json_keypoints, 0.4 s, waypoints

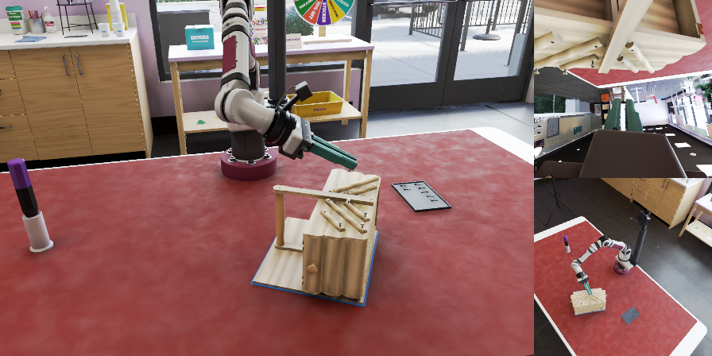R 480 133 222, 8 87 -49, -96 19 18, 6. Camera 1202 -152 570, -88 15 -45, 18 98 -2
{"arm": {"points": [469.9, 28.8, 281.7, 492.4, 130.2, 220.1, 467.3, 135.2, 224.8]}}

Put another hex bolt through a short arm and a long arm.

{"arm": {"points": [492.0, -39.8, 246.1, 537.9, 66.9, 214.3, 518.9, 73.2, 214.3]}}
